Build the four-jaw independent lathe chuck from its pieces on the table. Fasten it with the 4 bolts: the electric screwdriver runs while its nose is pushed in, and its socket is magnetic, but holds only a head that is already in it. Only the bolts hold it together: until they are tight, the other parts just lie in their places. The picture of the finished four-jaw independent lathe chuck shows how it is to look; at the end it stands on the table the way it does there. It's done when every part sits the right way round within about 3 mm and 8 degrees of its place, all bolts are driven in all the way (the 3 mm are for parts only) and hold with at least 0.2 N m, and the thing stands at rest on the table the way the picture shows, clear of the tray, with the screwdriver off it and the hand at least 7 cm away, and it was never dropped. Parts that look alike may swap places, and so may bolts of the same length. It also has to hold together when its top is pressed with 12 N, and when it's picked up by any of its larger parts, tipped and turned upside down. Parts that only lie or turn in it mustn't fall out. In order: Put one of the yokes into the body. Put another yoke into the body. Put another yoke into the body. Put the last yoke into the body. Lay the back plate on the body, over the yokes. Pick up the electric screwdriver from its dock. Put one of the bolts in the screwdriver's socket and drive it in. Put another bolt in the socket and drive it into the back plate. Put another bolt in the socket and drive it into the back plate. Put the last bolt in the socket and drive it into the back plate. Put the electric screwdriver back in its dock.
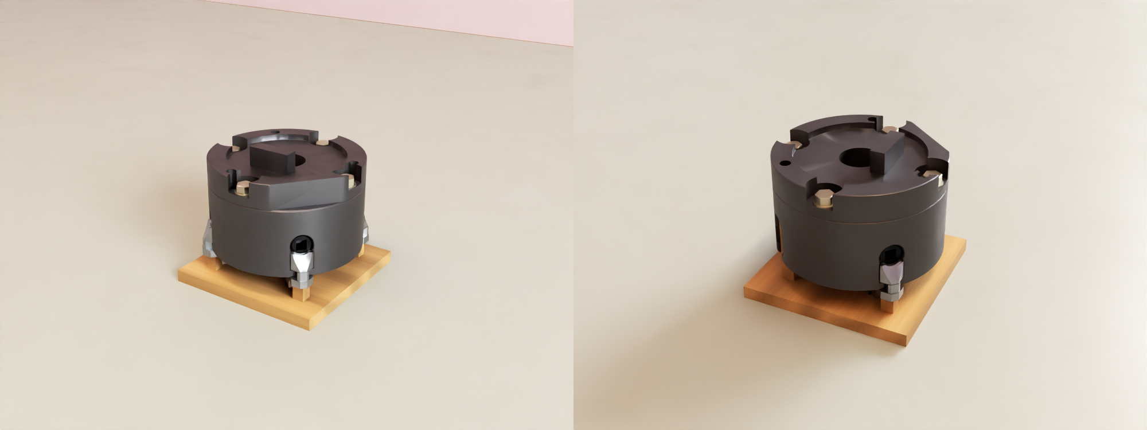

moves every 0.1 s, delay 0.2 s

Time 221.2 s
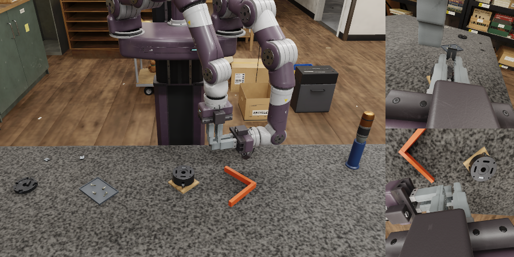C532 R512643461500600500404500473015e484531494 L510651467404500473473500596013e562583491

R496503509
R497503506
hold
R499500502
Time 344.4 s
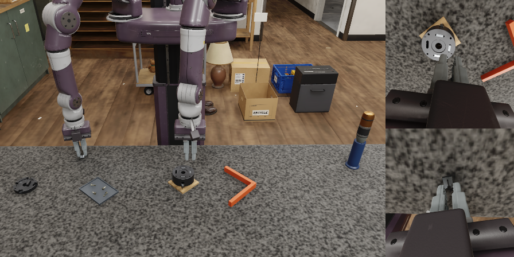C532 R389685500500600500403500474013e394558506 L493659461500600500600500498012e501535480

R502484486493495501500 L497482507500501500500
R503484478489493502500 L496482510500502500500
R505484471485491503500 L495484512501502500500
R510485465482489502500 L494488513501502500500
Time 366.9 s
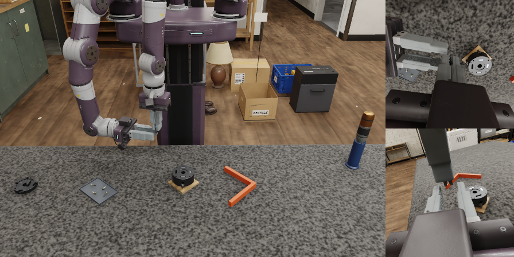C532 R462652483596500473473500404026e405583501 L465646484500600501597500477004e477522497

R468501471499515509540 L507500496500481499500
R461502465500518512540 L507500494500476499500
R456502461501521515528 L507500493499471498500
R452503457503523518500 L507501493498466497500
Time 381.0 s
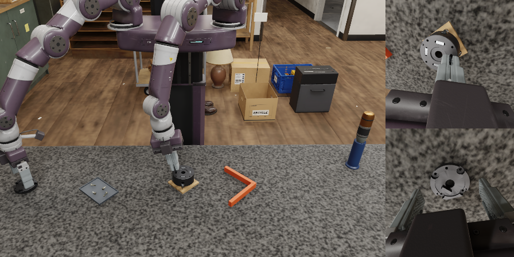C532 R354678455500600500429500571094e387573495 L481671460521598499402521501004e487553489

hold
L500500501
L500501501500500503500
L500500501500500507500
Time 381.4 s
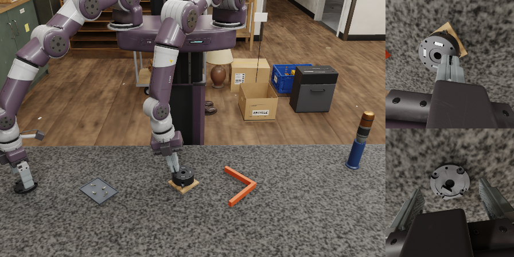C532 R354678455500600500429500571094e387573495 L481672460521598499402521501004e487554489

L500500502500500509500
L501499502500500510500
L501499502501500510500
L501499502501500509500
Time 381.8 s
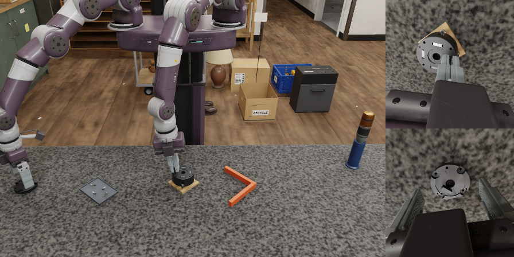C532 R354678455500600500429500571094e387574495 L481672460511599499401511502004e490552487

L501499501
L501499501500500500500
L501500501500500501500
L501500501500500505500
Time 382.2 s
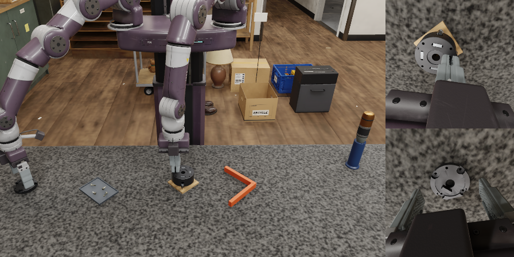C532 R354678455500600500429500571094e387574495 L481672460502600499400502502004e493551485

L501500502500500503500
L501500502500500497500
L500500503500500498500
L501500503500500503500
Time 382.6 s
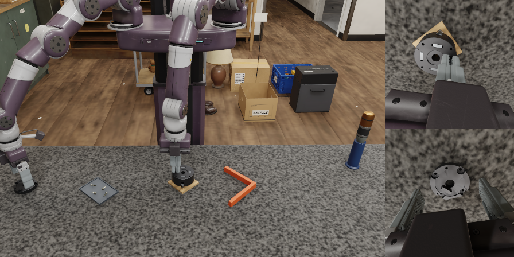C532 R354678455500600500429500571094e387573495 L482672460499600499400499502004e493551485

L501500502
L501501501501499500500
L501502501500500498500
L501502501
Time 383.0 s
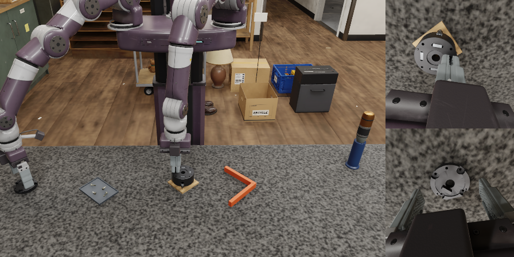C532 R354678455500600500429500571094e387573495 L482673460498600499400498502004e494551485

L501502501
L501502501
L501502501
hold
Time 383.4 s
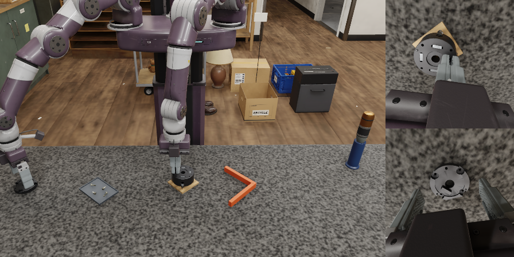C532 R354678455500600500429500571094e387573495 L482674460500600499400500502004e494552485

hold
hold
hold
R501498501
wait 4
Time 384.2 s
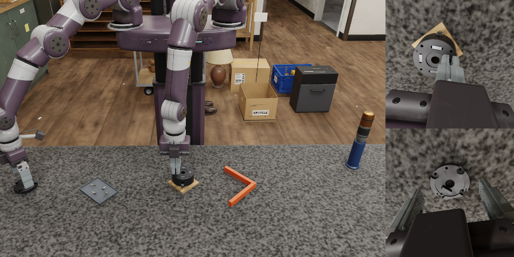C532 R354678455500600500429500571094e387573495 L482674460500600499400500502004e494552485

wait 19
L501499501500500500514
L501499501500500500508
hold
hold
R501499501 L501497501
R501501501 L501493501
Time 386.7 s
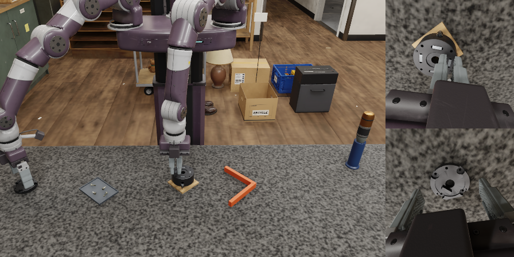C532 R354678455500600500429500571094e387573495 L482674460500600499400500502012e494552485

R501504502 L500488501
R502506502 L500482501
R502508502 L501478501
R501509501 L501478501
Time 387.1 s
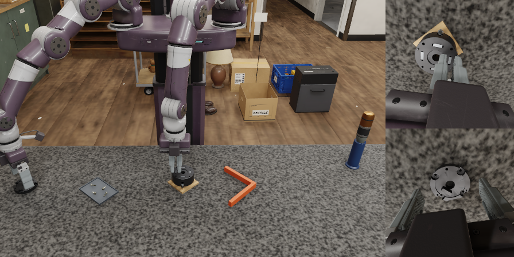C532 R354680456500600500429500571094e387576495 L481671460500600499400500502012e494548485

R501509502 L501483501
R501507502 L501490501
R501505502 L501494500
R501503501
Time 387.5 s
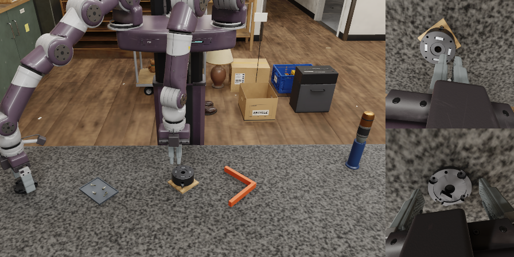C532 R354684456500600501429500571094e388582497 L481663460500600499400500502012e494541485

R502502501 L501499501
hold
R501498501
R501498501500500500466
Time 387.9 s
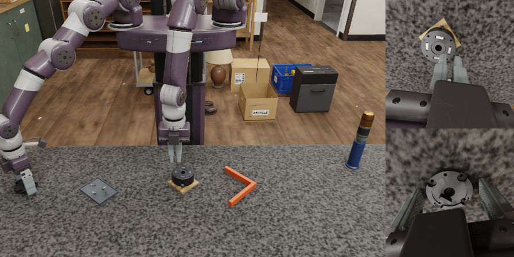C532 R354686456500600500429500571094e389585497 L482662460500600499400500502012e494540485

hold
hold
hold
hold
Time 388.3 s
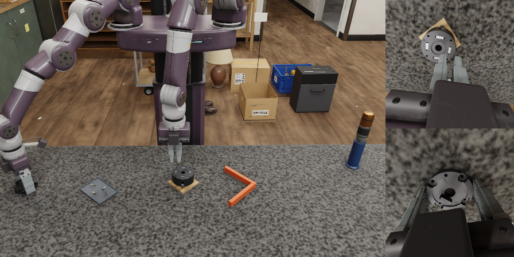C532 R354686456500600500429500571074e389585497 L482662460500600499400500502012e494540485

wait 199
L502499501500500500540
R501496501 L505498501500499500540
R502492501 L509497502500498500535
R503487501499499500500 L516495504500496500500
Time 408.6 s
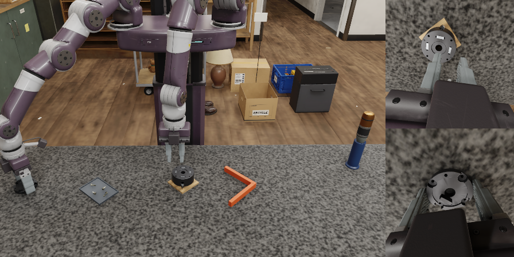C532 R354686456500600500429500571074e389585497 L482662460500600499400500501053e495540485

R506483501499497500500 L523493505500495500500e512489493
R512480502500494500500 L531491506500493500500
R519479502500490500500 L537489506500491500500
R526479503501485500500 L543488508500490500500
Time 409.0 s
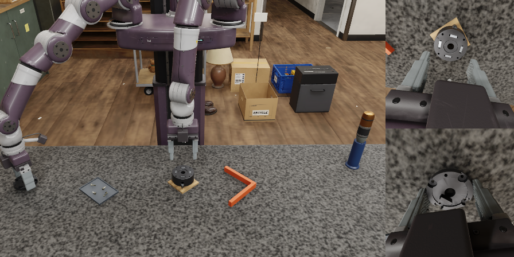C532 R356680455500600499426500567074e388574495 L492659462500600499400500493065e500535483

R532477503501481500500 L546486508500490500500
R539479503500478500500 L548486509500490500500
R543482503500475500500 L548486509500489500500
R546485502501474500500 L548486510501489499500
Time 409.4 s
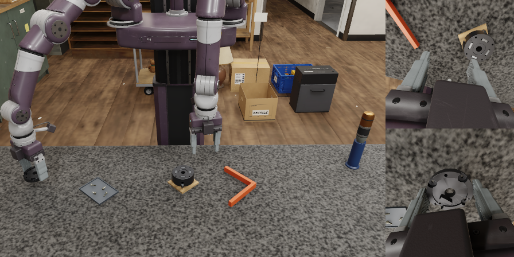C532 R370672456499600499410500545074e393558491 L511654465499600499402499478065e514528481

R547487502501473499500 L548485509501489499500
R548490503500473499500 L549485509500489500500
R548493503500473500500 L549485509500489500500
R549495503501472500500 L548486509501489500500
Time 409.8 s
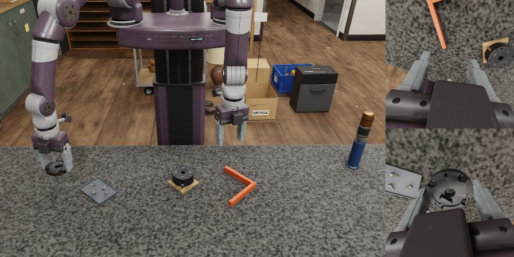C532 R390667457499600499400499506074e404547487 L531648469500600499407500462065e531522482

R549496503501472499500 L548486509501489500500
R549496503500472499500 L548486508500489500500
R549496502500472499500 L548486508500489499500
R549497502500473499500 L548486509500489499500
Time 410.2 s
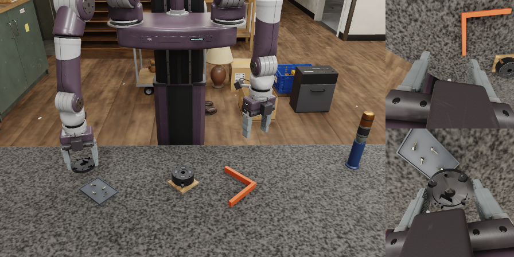C532 R411666458499600500407499464074e417543484 L552642472499600500415499447065e548516487

R549498502500473500500 L548486509501489500500
R549498502500472500500e536500502 L548486508501489500500
R549497502500472499500 L548486508500489499500
R549497502500472499500 L548486508500489499500
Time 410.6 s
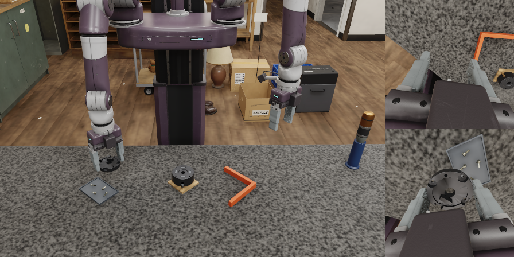C532 R432665459499600500429499429074e433542483 L573636476499600500425499434065e563512495

R549497502501472499500 L548485508501490499500
R548497502501473500500 L547487508501491499500
R546497501500474500500 L546488508500491499500
R540498501500477499500 L544489508500493499500
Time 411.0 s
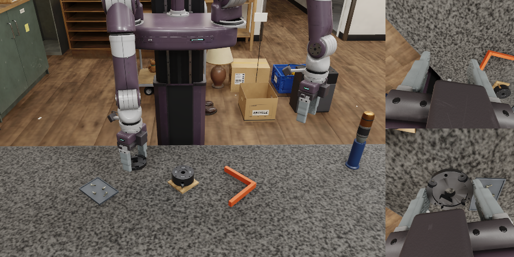C532 R453664460499600500464500407074e449542485 L594631479499600500436500423065e573511503

R533498502500481499500 L541491508501495499500
R525498502500485499500 L539492507501497499500
R518498501500489499500 L536493507500498499500
R510498500500494499500 L532494507
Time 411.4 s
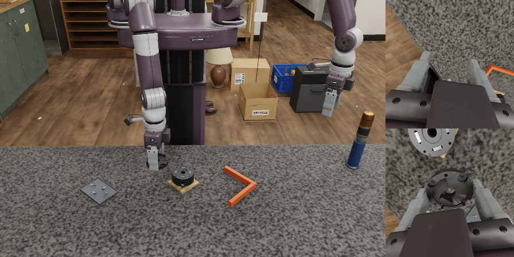C532 R469664460499600500493500400074e459543487 L612627482499600501442500418065e582513508

R504498500 L527495506
R501499501500499500500 L521496505
L516497504
L510497502
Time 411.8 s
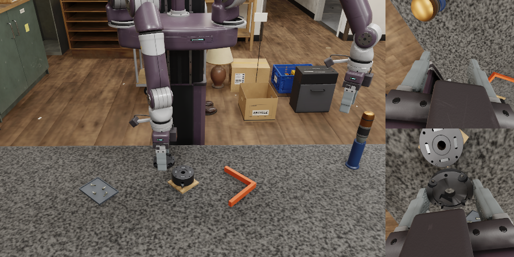C532 R472664460499600500499500400074e461543487 L625626485499600501443500418065e587516512

L505498502
hold
L500499501
R499498501
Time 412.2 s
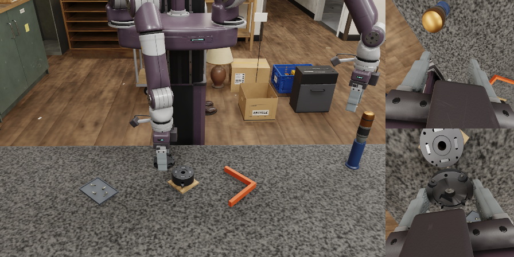C532 R472664460499600500499500400074e461543487 L628625485500600501443500418065e588517512

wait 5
B500501500
B500510500
B500523500
B500532500
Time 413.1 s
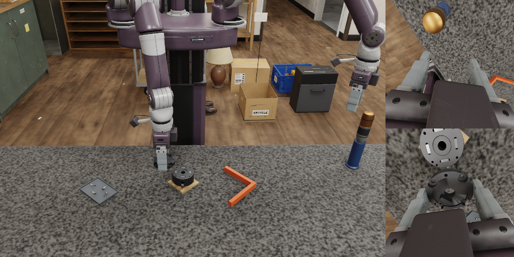C532 R473664460500600500499500400074e462543487 L629625485500600501443501418065e590518512

B501533500
B501525500
B500512500
hold
